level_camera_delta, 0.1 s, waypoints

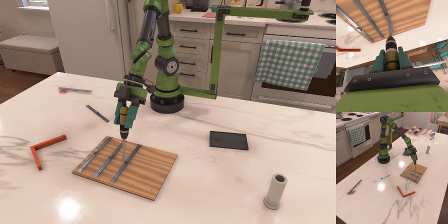R -149 457 648, -27 83 -49, 85 -3 -52, 35. Camera 632, 0 54 84, 100 1 0

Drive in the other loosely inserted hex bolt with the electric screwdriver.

R505498511507497499466
